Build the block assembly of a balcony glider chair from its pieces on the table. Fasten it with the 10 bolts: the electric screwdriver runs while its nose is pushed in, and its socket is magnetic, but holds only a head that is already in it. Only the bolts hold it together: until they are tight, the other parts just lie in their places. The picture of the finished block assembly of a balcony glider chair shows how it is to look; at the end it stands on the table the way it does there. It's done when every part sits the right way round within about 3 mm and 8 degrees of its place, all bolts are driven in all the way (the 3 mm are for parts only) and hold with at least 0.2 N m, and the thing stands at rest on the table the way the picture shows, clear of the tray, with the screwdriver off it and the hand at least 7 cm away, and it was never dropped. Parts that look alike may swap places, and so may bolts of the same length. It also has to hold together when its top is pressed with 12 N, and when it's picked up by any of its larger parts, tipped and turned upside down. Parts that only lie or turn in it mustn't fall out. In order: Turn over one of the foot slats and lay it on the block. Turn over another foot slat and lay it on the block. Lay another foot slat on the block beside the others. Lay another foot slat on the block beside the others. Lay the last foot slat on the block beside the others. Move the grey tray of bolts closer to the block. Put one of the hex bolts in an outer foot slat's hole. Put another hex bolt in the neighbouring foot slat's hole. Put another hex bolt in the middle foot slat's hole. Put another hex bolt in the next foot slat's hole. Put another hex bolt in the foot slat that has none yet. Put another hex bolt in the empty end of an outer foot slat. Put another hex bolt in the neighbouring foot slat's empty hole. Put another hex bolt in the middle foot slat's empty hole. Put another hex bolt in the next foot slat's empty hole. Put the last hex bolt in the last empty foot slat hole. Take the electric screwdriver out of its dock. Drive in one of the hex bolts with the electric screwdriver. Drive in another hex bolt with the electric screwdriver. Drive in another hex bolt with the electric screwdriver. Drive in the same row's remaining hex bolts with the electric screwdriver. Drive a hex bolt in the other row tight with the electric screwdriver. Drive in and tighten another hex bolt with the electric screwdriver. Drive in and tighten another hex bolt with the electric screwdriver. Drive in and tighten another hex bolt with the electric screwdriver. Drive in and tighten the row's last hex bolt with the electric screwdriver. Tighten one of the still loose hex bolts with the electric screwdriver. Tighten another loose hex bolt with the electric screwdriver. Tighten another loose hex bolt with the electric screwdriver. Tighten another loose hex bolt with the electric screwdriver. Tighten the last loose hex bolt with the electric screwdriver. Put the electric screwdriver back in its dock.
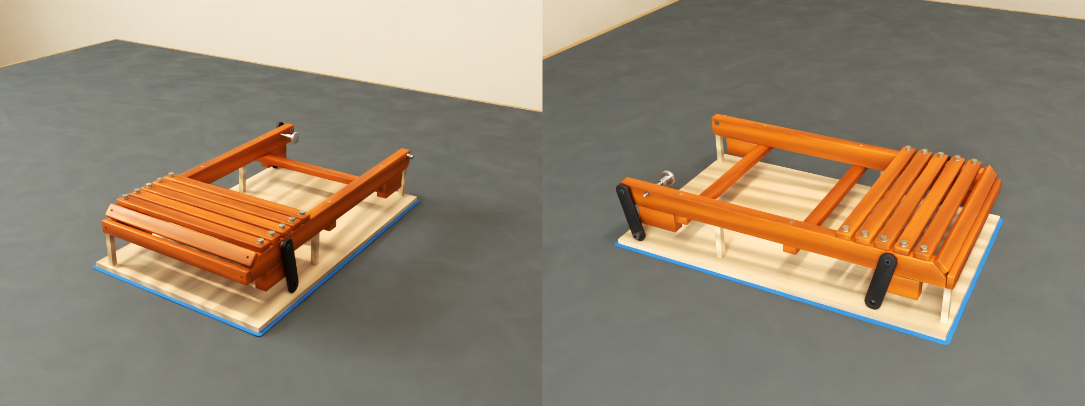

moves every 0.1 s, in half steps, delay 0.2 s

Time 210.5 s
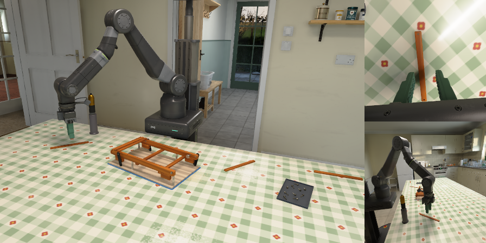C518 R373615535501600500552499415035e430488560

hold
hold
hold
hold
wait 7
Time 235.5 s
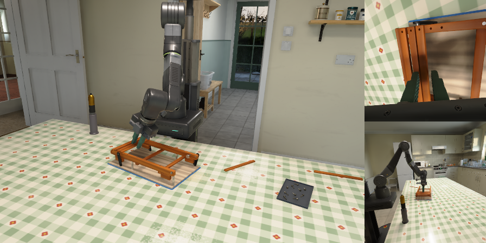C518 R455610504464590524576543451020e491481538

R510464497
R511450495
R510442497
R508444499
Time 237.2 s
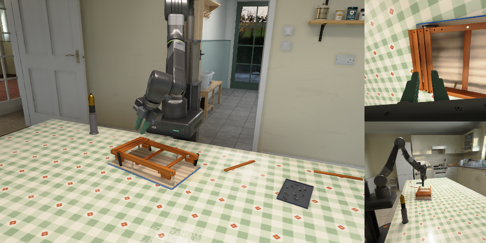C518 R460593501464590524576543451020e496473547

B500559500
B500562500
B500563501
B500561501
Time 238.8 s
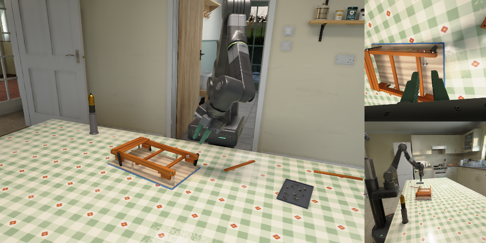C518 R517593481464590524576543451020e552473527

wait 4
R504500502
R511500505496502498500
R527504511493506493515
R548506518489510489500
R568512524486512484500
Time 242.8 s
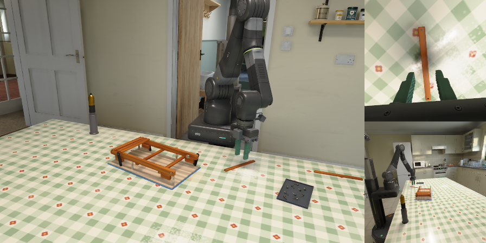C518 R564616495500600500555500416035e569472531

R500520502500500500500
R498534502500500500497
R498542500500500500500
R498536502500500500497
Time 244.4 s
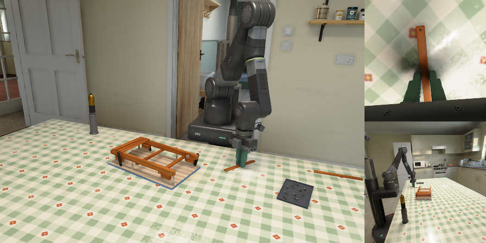C518 R564626495500600500555500416015e572479522

R498500502500500500497
hold
hold
hold
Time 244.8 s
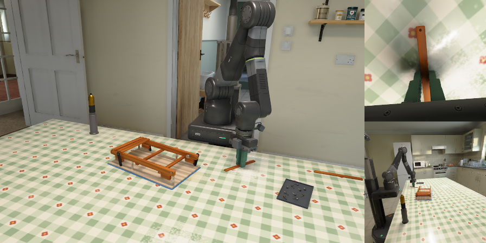C518 R564626495500600500555500416013e572479522

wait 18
R500496502
R500484502
R496466502
R482444500500498500500
R466428500500496500500
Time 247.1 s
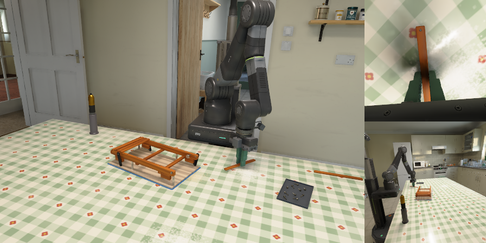C518 R564622494500600500555500416013e571477525

R448422500500494500500
R433424502500492502500
R423426505500492502500
R417430507500492504500
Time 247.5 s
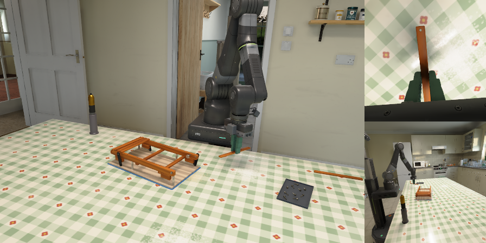C518 R555609494500600500558500419013e564469535

R410442510500490504500
R406452513502488504500
R403462517502488504500
R403468521502490504500
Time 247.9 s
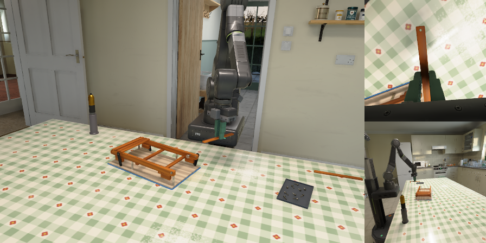C518 R535594496498600499564501424013e551461550

R400472527502490504500
R400472531501488506500
R400474533503488506500
R402478529504490504500
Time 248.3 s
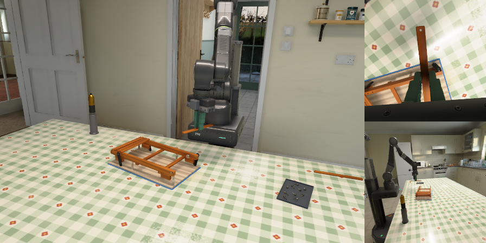C518 R514587502496600500570503429013e544459556

R400482527504490504500
R399484523503488506500
R395488522506488505500
R395496520506490505500
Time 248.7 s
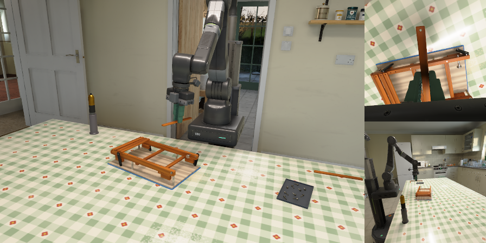C518 R493583508493600501576506435013e537459558

R397512519506490505500
R402528515506490505500
R410542514506490505500
R422544513506492503500
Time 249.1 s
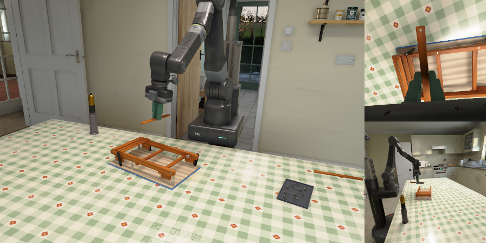C518 R473584511491600504580509441013e530461555

R445534510504494502500
R467522506
R487510505
R498502502
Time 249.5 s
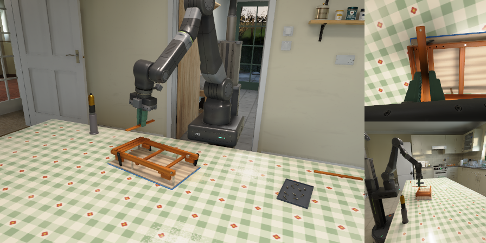C518 R458592514490599507583512445013e517468547

hold
hold
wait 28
R502504498502500502500
R503508492503500506500
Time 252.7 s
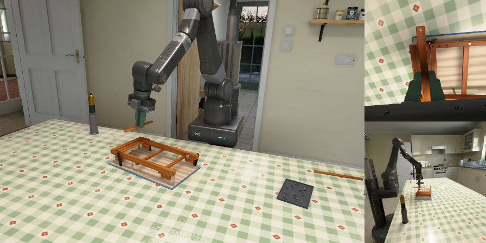C518 R457592514489599507583513445013e517468547

R502518482509500511500
R501526474512500517500
R504536464513500524500
R507540460513500526500
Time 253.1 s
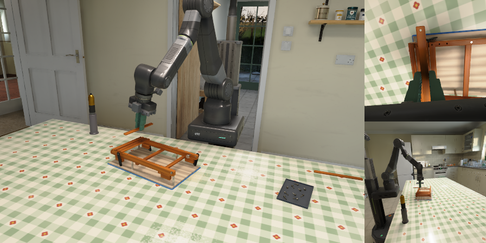C518 R458595511484598511582520446013e517469544

R506542462513498524500
R503542470512498519500
R502534484507500511500
R500524496502500504500
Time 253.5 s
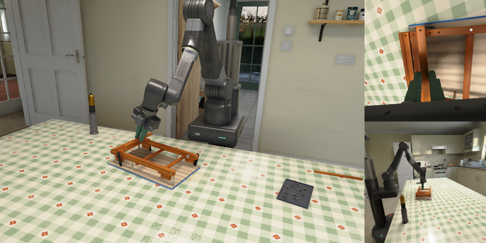C518 R458604503467592521577539450013e517476531

R500512500500500502500
R500504502
hold
hold
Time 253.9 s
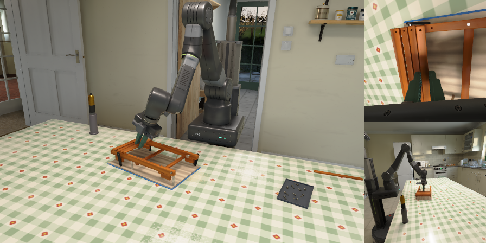C518 R458609501464590524575543451013e516481525

hold
hold
R504500500
R504504500
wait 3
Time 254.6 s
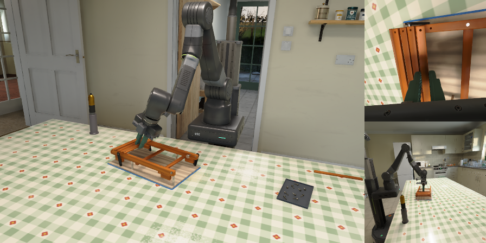C518 R458609501464590523575543451013e515481525

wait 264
R502500502500500500507
hold
hold
hold
hold
hold
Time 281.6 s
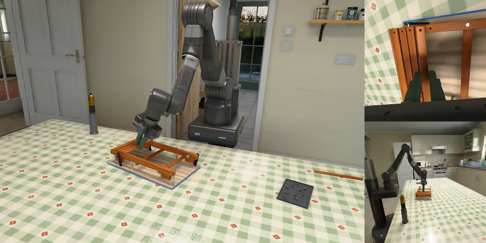C518 R458610502464590524575543451020e515481524

R502496500
R504484498
R510472497
R523456493500498500500
R542448489500494498500
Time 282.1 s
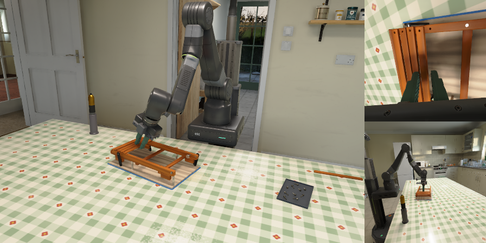C518 R459608501464590523576543451020e517480526

R568456490500486496500
R587468492501478494500
R602480491501474492500
R606488490501474492500
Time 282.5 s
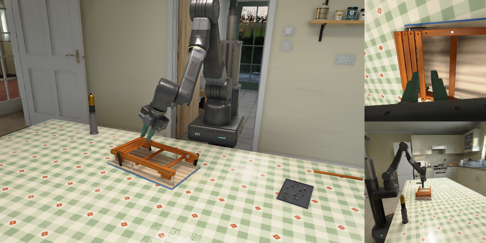C518 R470599499464591521580542457020e527472532

R606494490501474492500
R604500490501474492500
R606502492501474492500
R607502494501474492516
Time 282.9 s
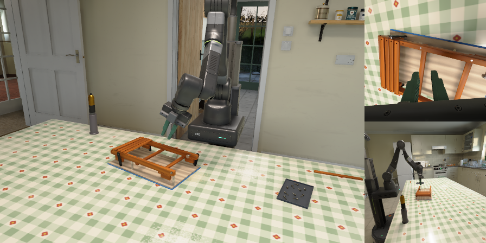C518 R492596496465593514589538474020e540468536

R609504494501474492500
R608506492501472492500
R608508492501472490500
R610508490501472490500
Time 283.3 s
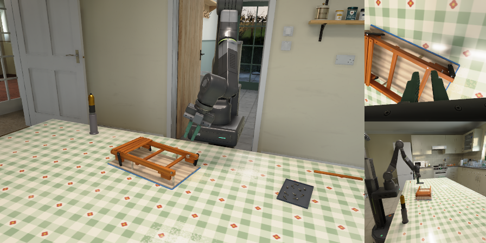C518 R512597494467594509593534490023e548466538

R608506490503474490500
R606506488503474492500
R608508490503472492500
R610510490501472490500
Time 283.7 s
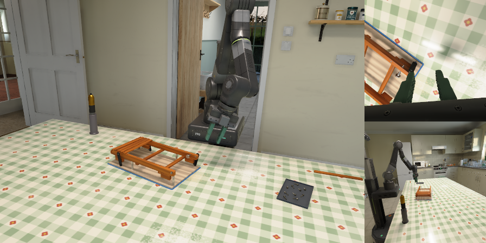C518 R538598492471596504595528512036e561466540

R606510490501472490500
R604510490503472492500
R604510488503472492500
R604512488503472490500
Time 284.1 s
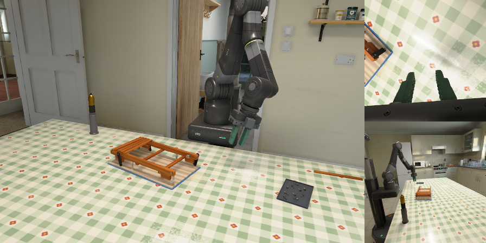C518 R561601489476597500592523532036e572468540

R604510488503472490500
R604508486503472492500
R604508488503472492500
R602508489503470490500
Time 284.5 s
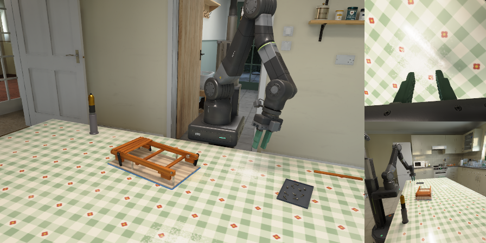C518 R584603486481598497584517551036e582471540

R600508489503470490500
R602506489503472492500
R604508490505472493500
R604510490505470493500
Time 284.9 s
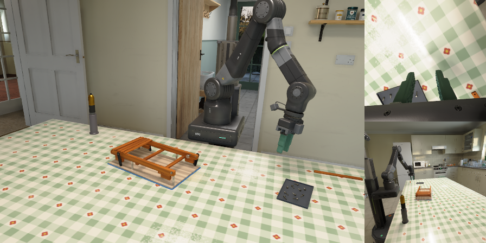C518 R606605484488599496572511568036e592475539

R604510490503470490500
R604510492503472490500
R602516491503472492500
R600526491505472493500
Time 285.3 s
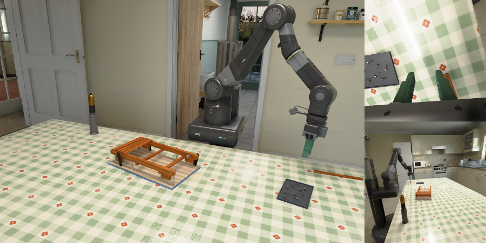C518 R626607481493600497558506581036e599480538

R591530492505474493500
R579528493503478494500
R557520494503484494500
R536512498500490496500
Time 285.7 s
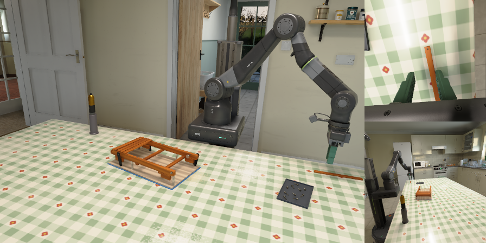C518 R650613479498600500538501592036e612492535

R514504500500494498500
hold
hold
hold
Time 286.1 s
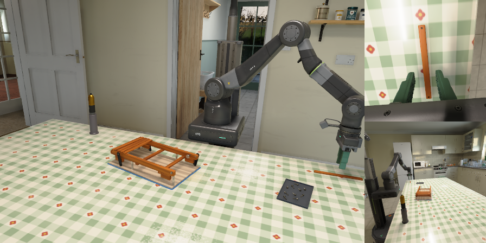C518 R657615478500600501532499595036e615495534

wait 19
R500500502500500500497
R500508502
R498518502
R498532502500500500497
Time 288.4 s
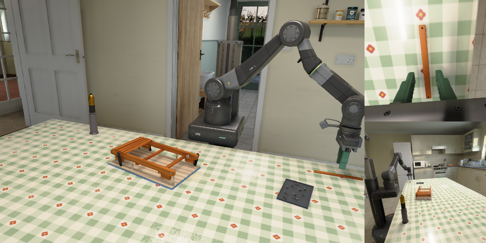C518 R657615478500600501532499595036e615495534

R500542504
R500540504500500500497
R496528502
R496516500498500498497
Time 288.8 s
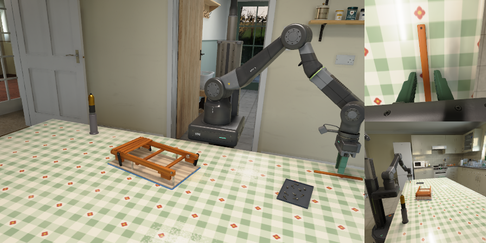C518 R657623479500600501532499595027e618500532

hold
R500498500500500500500
R500498500500500500497
hold
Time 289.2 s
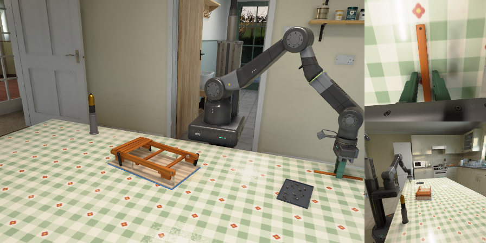C518 R657626479501600500532499595024e618501531

R498498502500500500497
hold
R498498502500500500497
hold
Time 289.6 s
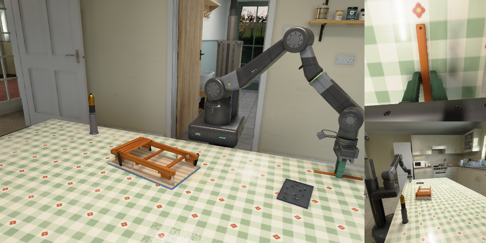C518 R657626479501600501532499595018e618501531

R500498500500500500497
hold
R498498502500500500497
R498498502
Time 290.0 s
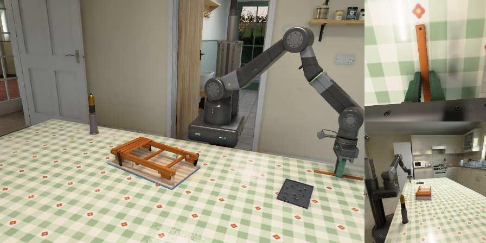C518 R657626478500600501532499595013e618501531

hold
hold
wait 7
R498486502
R496472502
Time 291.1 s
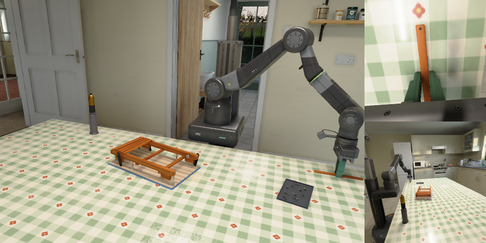C518 R657626478500600501532499595013e618501531

R479452504498504500500
R459440505498510502500
R437438509498518504500
R420446511497522506500
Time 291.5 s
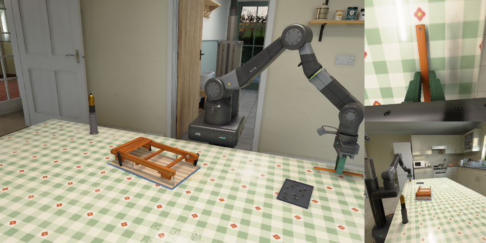C518 R654619479500600500534500594013e614493534

R410454510497524508500
R405462507497526508500
R402472509497528508500
R400478511495528507500
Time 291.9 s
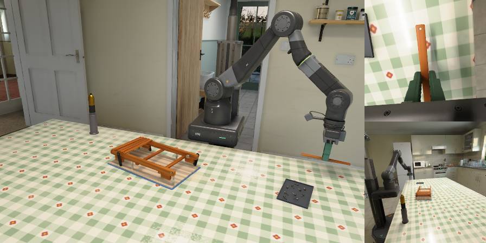C518 R637608481496600498549504587013e602482538

R398482513495528507500
R396484512497528508500
R396486510497528508500
R398486509497528508500
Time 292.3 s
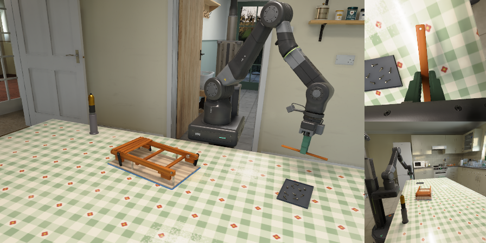C518 R615603483491599497566509575013e592475540

R400486511497528508500
R398486511497528508500
R398488509497528508500
R401488507497526508500
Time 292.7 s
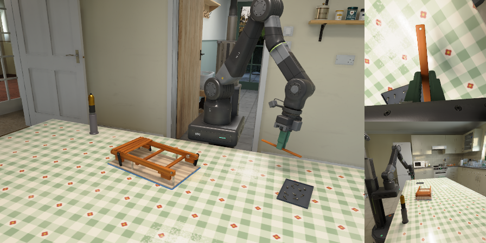C518 R596601485486599497578513561013e584471541

R400490511497526508500
R398488513497528508500
R396488512497528508500
R396490512497526508500
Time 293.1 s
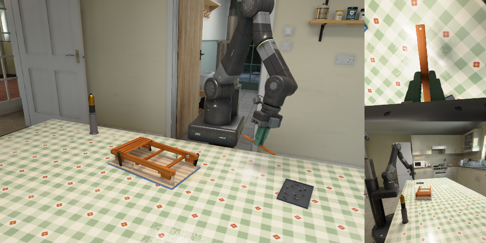C518 R572598487480598499589519542013e572467542

R396492512497526508500
R396494512497528510500
R398494513497528510500
R398494511497526508500
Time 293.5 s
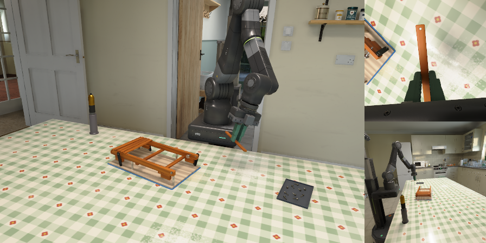C518 R549596490475597502594524523013e563465542

R398496511499526508500
R398496511499526508500
R398496511497526508500
R398496511497526508500
